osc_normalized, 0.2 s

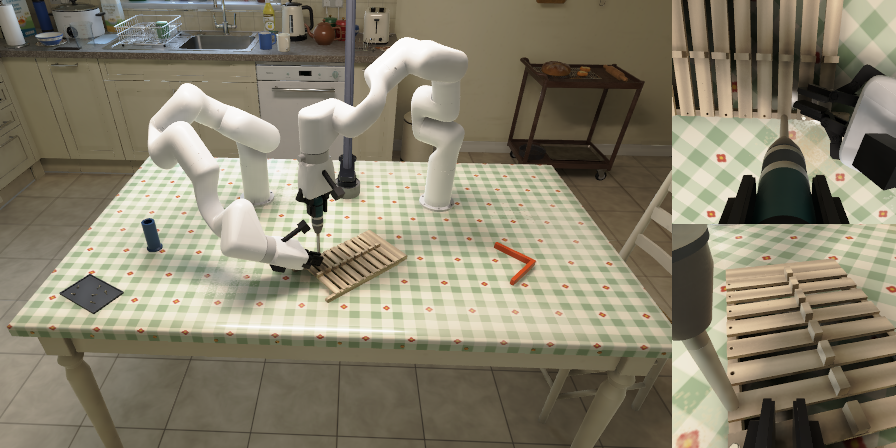R 457 -90 45, -41 77 -50, 88 47 0, 11. L 411 -80 197, 0 2 -100, 67 -74 -2, 34. Camera 1507 12 891, -82 -3 -57, -4 100 1

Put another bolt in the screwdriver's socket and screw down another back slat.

[0.000, 0.000, 0.000, 0.000, 0.000, 0.000, 0.75, 0.000, 0.000, -0.004, 0.000, 0.000, 0.000, 0.99]
